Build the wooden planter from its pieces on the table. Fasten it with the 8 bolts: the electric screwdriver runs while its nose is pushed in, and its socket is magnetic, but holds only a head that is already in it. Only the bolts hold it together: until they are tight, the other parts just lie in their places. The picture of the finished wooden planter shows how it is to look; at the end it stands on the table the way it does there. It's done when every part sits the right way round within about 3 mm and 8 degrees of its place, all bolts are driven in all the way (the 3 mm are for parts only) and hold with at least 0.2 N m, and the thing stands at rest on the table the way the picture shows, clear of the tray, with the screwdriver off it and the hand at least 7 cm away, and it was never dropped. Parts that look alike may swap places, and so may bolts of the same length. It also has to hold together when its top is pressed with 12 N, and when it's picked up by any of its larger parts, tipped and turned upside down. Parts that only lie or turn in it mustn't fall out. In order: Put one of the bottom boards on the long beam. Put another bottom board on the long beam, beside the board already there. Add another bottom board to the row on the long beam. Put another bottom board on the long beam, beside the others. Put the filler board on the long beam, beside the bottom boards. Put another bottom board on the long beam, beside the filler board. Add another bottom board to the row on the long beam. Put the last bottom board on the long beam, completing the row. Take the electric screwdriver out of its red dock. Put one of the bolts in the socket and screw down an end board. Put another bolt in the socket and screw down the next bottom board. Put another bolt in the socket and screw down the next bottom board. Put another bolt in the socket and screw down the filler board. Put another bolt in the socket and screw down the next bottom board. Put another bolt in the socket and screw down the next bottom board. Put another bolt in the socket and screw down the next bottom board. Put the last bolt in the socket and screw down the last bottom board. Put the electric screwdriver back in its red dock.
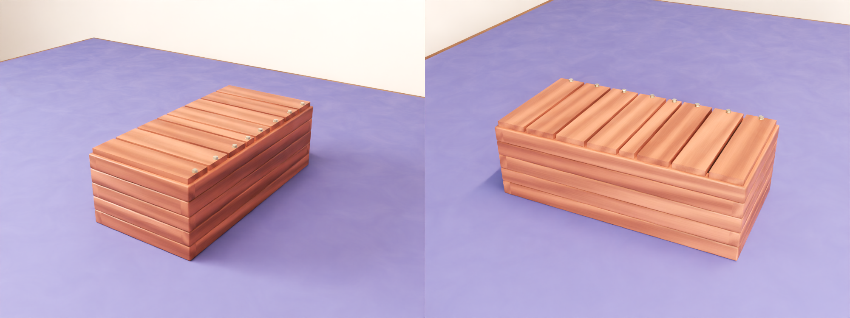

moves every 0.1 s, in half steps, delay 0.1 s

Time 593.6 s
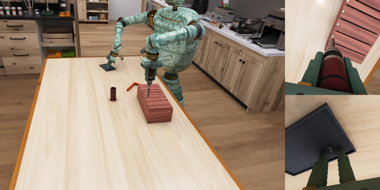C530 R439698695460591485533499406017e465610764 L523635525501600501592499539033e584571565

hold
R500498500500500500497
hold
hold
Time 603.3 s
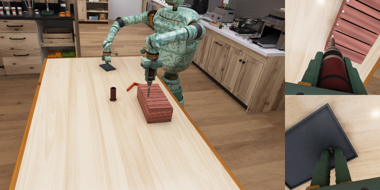C530 R440700696501600498532498405010e461609755 L524635525501600501592499539033e584571565

hold
R503498501500500500497
hold
R501498502
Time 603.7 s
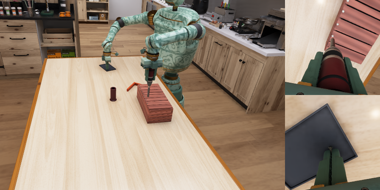C530 R440699696501600498532498405002e461609755 L524635525501600501592499539033e584571565

hold
hold
R500500500500500500507
hold
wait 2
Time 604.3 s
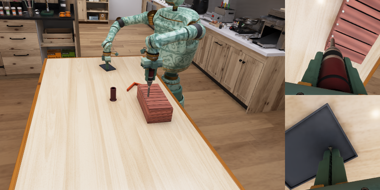C530 R440700696501600498532498405002e461609754 L524635525501600501592499539033e584571565

hold
R502490499
R504470495500500500507
R515458481496504497500
R534458454486514492500
R550466429476526481500
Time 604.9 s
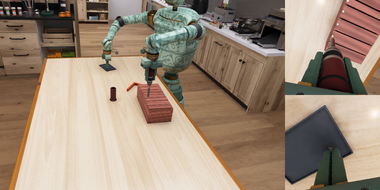C530 R441695694501600497531497405002e461607755 L524635525501600501592499539033e584571565

R560474413462540468500
R562478405455550456500
R564480404453552448500
R565478403455550443500e516544500
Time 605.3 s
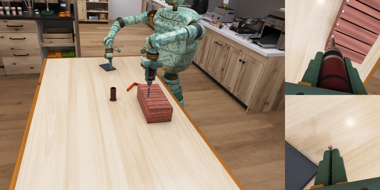C530 R453689676518594471501471404002e462610755 L524635525501600501592499539033e584571565

R565476401458548436500
R563474402463544432500
R562474405465540428500
R560472406468534424500
